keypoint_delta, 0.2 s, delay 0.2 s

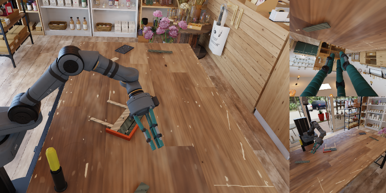R 88 635 550, 41 50 -76, 34 69 64, 22. Base. Camera 802, 4 60 80, 100 -6 0

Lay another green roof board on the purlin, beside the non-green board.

R472504373547509532509518528 B500500500
